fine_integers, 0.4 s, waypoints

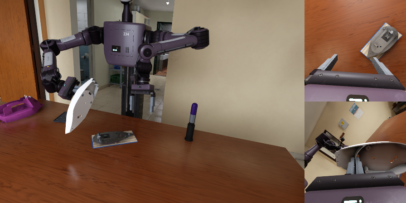R 496 -12 244, 1 100 0, 70 -1 -71, 3. L 437 260 181, 30 11 -95, -26 -95 -19, 110. Base. Camera 1186 502 493, -92 -23 -32, -27 96 8
49643,-1186,24441,-14881,-6036,-6188,344,43666,26021,18127,-29255,4392,-4228,10968,0,0,0

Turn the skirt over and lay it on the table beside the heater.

49643,-1186,24441,-14895,-6058,-6191,0,45994,21485,19127,-25644,11599,-9140,10968,0,-55,-1
